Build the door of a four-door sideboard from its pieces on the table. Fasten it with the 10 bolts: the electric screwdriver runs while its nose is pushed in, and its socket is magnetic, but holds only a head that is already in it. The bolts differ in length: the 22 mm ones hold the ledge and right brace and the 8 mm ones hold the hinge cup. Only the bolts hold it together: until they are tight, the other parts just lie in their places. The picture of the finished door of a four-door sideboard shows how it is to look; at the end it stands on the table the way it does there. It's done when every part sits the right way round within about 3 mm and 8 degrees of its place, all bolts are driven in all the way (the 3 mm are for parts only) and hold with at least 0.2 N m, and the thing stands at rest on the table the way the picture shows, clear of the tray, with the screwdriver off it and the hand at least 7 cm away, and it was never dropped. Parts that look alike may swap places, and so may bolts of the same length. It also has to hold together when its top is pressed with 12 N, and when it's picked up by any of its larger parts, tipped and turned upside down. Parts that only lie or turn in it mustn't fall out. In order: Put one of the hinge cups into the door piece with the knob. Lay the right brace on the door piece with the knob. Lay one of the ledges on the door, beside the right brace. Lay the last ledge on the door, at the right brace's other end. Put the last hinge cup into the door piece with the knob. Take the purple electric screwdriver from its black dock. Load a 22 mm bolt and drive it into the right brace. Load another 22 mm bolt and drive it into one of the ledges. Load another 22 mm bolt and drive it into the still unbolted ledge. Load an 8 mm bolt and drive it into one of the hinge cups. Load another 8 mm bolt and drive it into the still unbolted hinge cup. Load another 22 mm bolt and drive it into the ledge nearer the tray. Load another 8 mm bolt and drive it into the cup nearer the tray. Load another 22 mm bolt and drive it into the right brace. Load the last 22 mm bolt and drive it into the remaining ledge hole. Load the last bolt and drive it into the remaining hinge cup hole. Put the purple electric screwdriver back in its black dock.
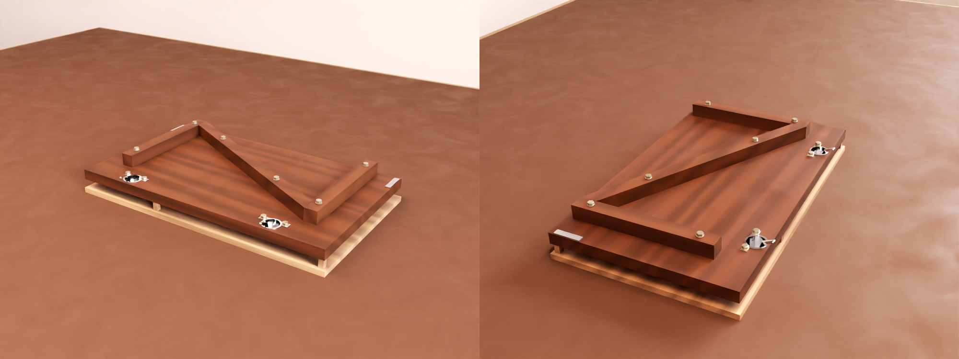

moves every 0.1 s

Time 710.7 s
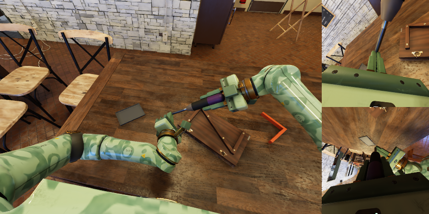C553 R534601327425565511516534407033e609583257 L505626331512536593555575464001e427602285

hold
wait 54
L500500500500500500519
hold
hold
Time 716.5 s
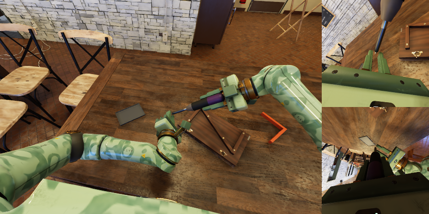C553 R534601327425565511516534407033e609583257 L505626331512536593555575464020e427602285

hold
R501498499 L500499498
R503496499 L499498496
R505494499 L499497494
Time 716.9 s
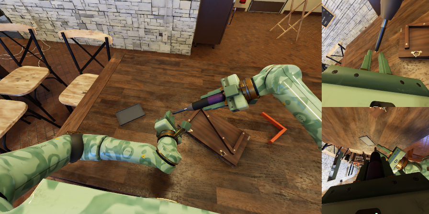C553 R535600327424565511516534407033e609583257 L505626330512536593555575464020e427603285

R506493498 L499496491
R506494498 L499495488
L499496489
L499497492
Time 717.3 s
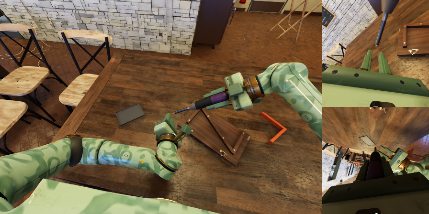C553 R537598327424565511516534408033e610581256 L504624326512536593555575464020e427604283

hold
hold
hold
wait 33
R503498497500500498500
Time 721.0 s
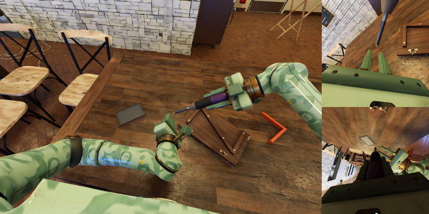C553 R537598327425565511516534408033e610581256 L504624325512536593555575464020e427605282

R507498493501499495500
R515498485501497489500
R524498477501495483500
R531500472501493478500
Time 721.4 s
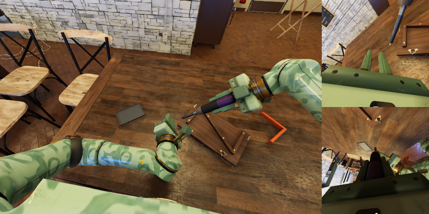C553 R543598321436576509525532409033e615576254 L504624325512536593555575464020e427605282

R534504469501492475500
R534512469500491473500
R534521470499491473500
R531526472499491474500
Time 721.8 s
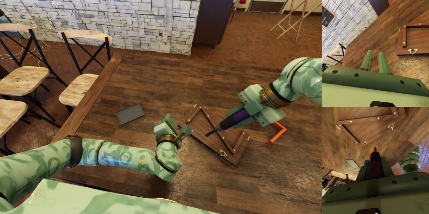C553 R558604308469595504547518414033e622567251 L504624325512536593555575464020e427605282

R528528473498491476500
R522523478497493481500
R515515486498495487500
R508508493499497492490
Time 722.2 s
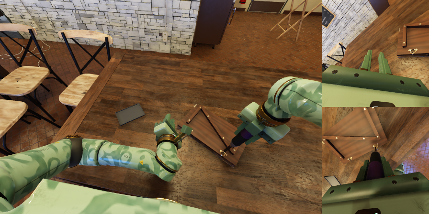C553 R567614299497600499559501419033e623566249 L504624325512536593555575464020e427605282

R503502497499499497490
R500499499500500499490
hold
R500499499
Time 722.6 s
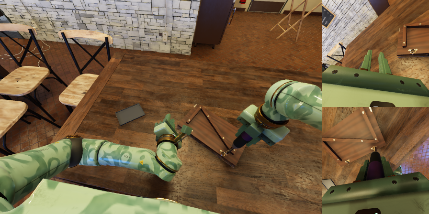C553 R568615298501600499559499419033e622566249 L504624325512536593555575464020e427605282

hold
hold
hold
hold
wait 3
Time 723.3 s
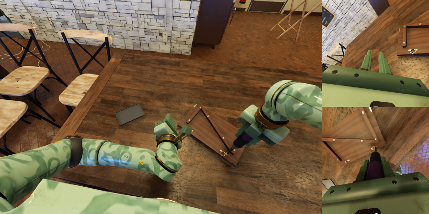C553 R568615298501600499559499419033e622566249 L504624325512536593555575464020e427605282

hold
hold
hold
hold
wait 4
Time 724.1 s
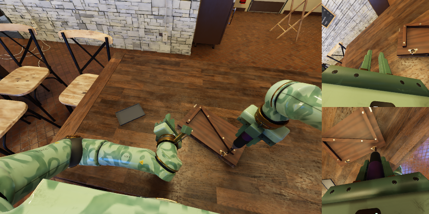C553 R568615298501600499559499419033e622566249 L504624325512536593555575464020e427605282

hold
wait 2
R500500499
R501502499
R502504499
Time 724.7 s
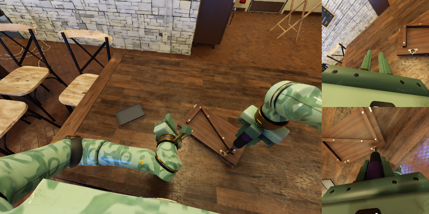C553 R568616298501600499559499419033e622567249 L504624325512536593555575464020e427605282

R502504500
R501503500
hold
hold
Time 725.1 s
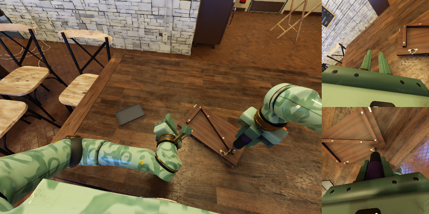C553 R569618298501600499559499419033e622567248 L504624325512536593555575464020e427605282

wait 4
R500500500
R500503499e499506499
R500503499
hold
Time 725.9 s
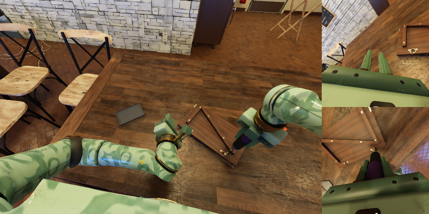C553 R569618298501600499559499419033e622569247 L504624325512536593555575464020e427605282

hold
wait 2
R500499500
R500501500
R499502499
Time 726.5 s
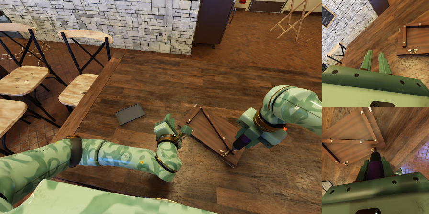C553 R569619298501600499559499419033e622569247 L504624325512536593555575464020e427605282

R499501499
hold
R500500500
hold
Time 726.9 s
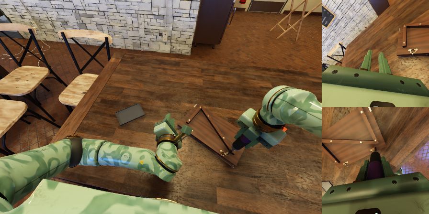C553 R569619298501600499559499419033e622569248 L504624325512536593555575464020e427605282

hold
R500502499
R500503499
R500503500
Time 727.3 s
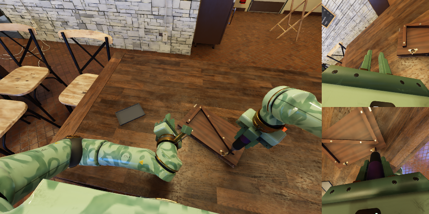C553 R569619298501600499559499419033e622569247 L504624325512536593555575464020e427605282

R500503500
R500503500
R500503499
R500503499
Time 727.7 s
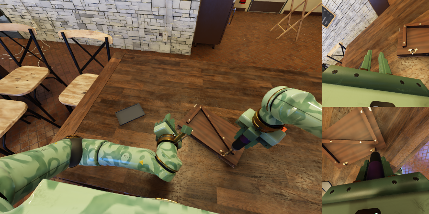C553 R569620298501600499559499419033e622570247 L504624325512536593555575464020e427605282

hold
R500504500
hold
hold
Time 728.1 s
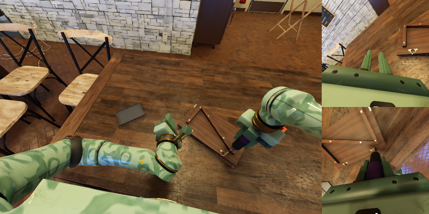C553 R569620298501600499559499419033e622570247 L504624325512536593555575464020e427605282

hold
R500504499
hold
hold
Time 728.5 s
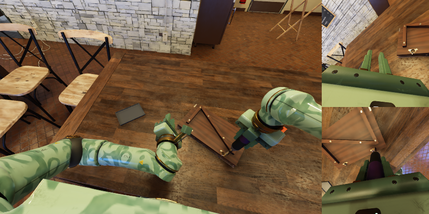C553 R569620298501600499559499419033e622570247 L504624325512536593555575464020e427605282

hold
hold
R500504500
hold
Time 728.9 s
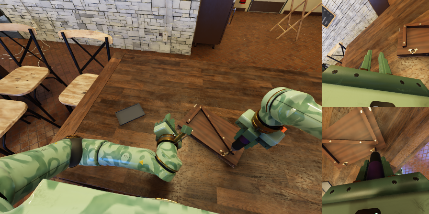C553 R569621298501600499559499419033e622570247 L504624325512536593555575464020e427605282

hold
hold
R500504499
hold
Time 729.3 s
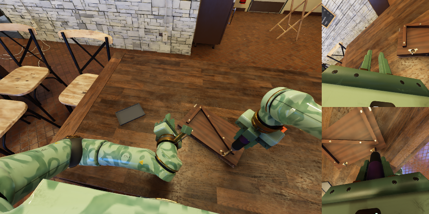C553 R569621298501600499559499419033e622570247 L504624325512536593555575464020e427605282

hold
hold
hold
R500504500
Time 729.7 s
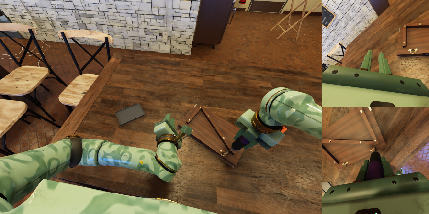C553 R569621298501600499559499419033e622570247 L504624325512536593555575464020e427605282

hold
hold
hold
hold
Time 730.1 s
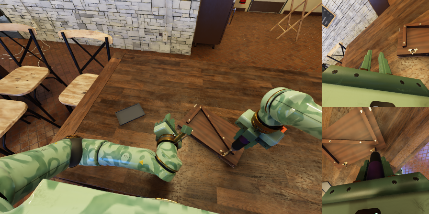C553 R569621298501600499559499420033e622570247 L504624325512536593555575464020e427605282

R500504499500500500500
hold
hold
hold
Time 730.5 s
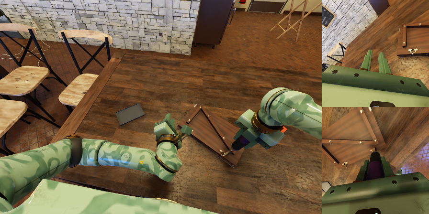C553 R569621298501600499559499420033e622570247 L504624325512536593555575464020e427605282

hold
hold
hold
hold
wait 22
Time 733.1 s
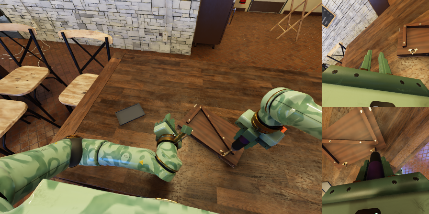C553 R569621298501600499559499420033e622570247 L504624325512536593555575464020e427605282

hold
hold
R500501500
R500498500
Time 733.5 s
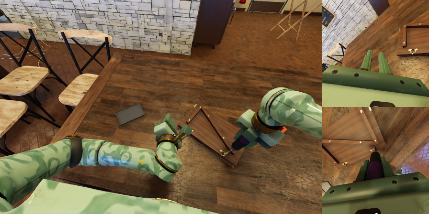C553 R569621298501600499559499420033e622570247 L504624325512536593555575464020e427605282

R497497502498500498500
R493499506495500495500
R489501511492500492500
R486502513491500491500
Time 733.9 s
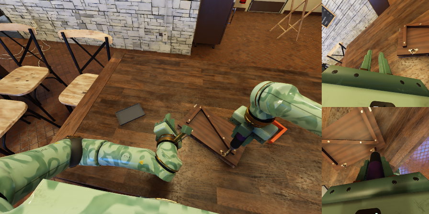C553 R566620301509599491559487420033e617569257 L504624325512536593555575464020e427605282

R485503513492500490500
R486503513492500491500
R488503511494500492500
R489502509495499493500
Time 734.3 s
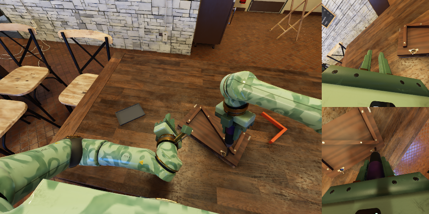C553 R561622306525594475555466424033e605565273 L504624325512536593555575464020e427605282

R491497507497499495500
R493491506498500497500
R497485503499500498500
R499480501
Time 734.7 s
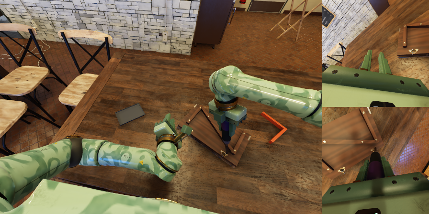C553 R558619308530591472553459426033e600561279 L504624325512536593555575464020e427605282

R500482500
R499488499
R499494499
R500497500
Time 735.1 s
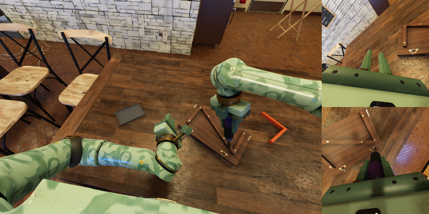C553 R558614308530591472553459426033e601557280 L504624325512536593555575464020e427605282

R500498500
hold
hold
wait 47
R504498499
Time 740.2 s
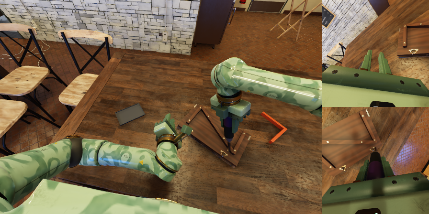C553 R558614308530591472553459426033e601557280 L504624325512536593555575464020e427605282

R510497499
R520496497501500502500
R530494495502500503500
R538494494503500503500
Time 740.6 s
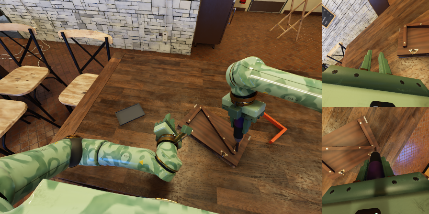C553 R569612307527593474554463425033e608556274 L504624325512536593555575464020e427605282

R542494494503500503500
R543492495503500503500
R543491495503500503500
R543491495503500503500
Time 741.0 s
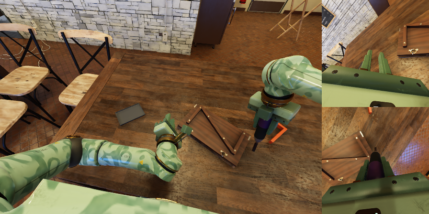C553 R587609305522595479556470423033e620556260 L504624325512536593555575464020e427605282

R544493494503500503500
R545493494503500503500
R545492495503500503500
R544492495504500503500
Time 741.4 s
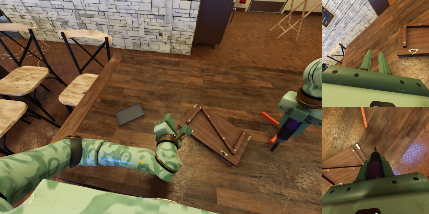C553 R607607303517597483558477422033e627554246 L504624325512536593555575464020e427605282

R543493495504500503500
R543492494503500503500
R544492494503500503500
R544492494503500503500
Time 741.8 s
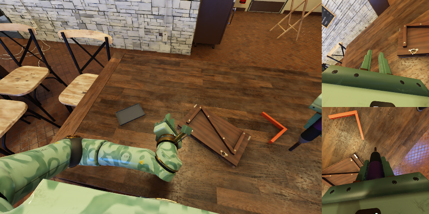C553 R626604301511599488559484421033e631552235 L504624325512536593555575464020e427605282

R544491494503500503500
R543491494504500503500
R543491493504500503500
R543492493503500502500
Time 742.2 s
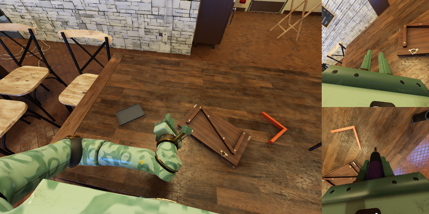C553 R645601299506600493559491420033e632549228 L504624325512536593555575464020e427605282

R542492494503500502500
R540493494503500503500
R536493494503500503500
R527494496
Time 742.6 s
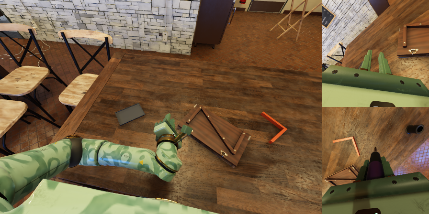C553 R662599296501600498560498420033e632549229 L504624325512536593555575464020e426605282

R517495498502500500500
R508496500
hold
hold
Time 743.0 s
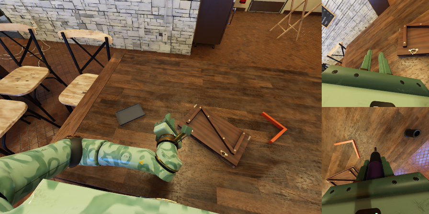C553 R665598296501600499560499420033e632549230 L504624325512536593555575464020e427605282

hold
hold
R499499499500500501500 B499499500
B495495500
R500498499 B491489500
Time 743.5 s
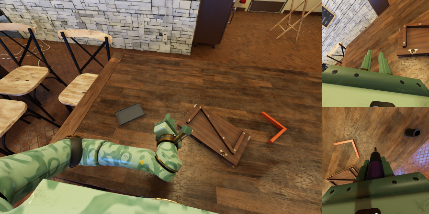C553 R665598296500600499560499420033e632549229 L504624325512536593555575464020e427605281

B487484500
B483480500
B479476500
B476473500
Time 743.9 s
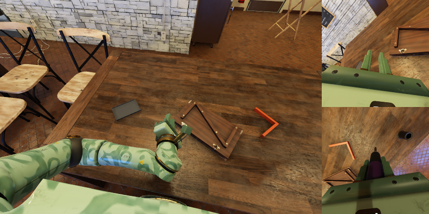C553 R665598296500600499560499420033e632549230 L504624325512536593555575464020e427605282

B474471500
B473469499
B473468499
B473468500
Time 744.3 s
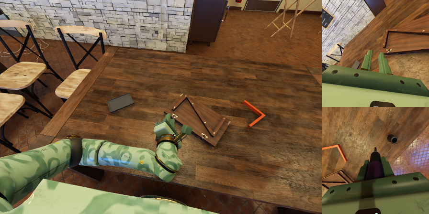C553 R665598296500600499560499420033e632549230 L504624325512536593555575464020e427605282

B474469500
B475471500
B478475500
B481479500
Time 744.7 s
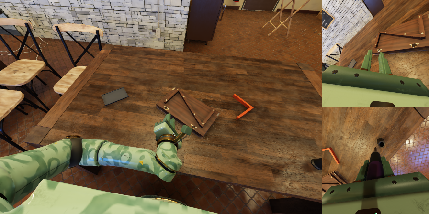C552 R665598296500600499560499420033e632549231 L504624325512536593555575464020e426605282

B485483500
B489487500
B494492500
hold
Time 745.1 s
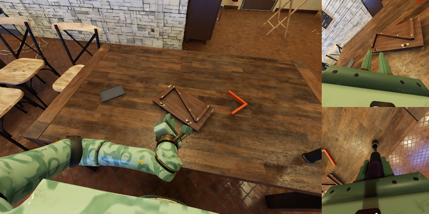C552 R665598296500600499560499420033e632549231 L504624325512536593555575464020e426605283

hold
hold
hold
hold
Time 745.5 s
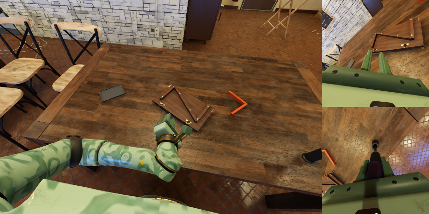C553 R665598296500600499560499420033e632549230 L504624325512536593555575464020e427605282

hold
hold
hold
hold
hold
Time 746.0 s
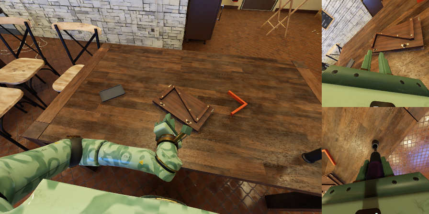C553 R665598296500600499560499420033e632549230 L504624325512536593555575464020e427605282

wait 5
R499500500
R500504500
R500510500
R500517501
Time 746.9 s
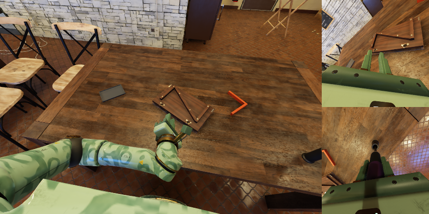C553 R665601296500600499560499420033e632550230 L504624325512536593555575464020e427605282

R499523501
R499528500
R500529499
R500528499
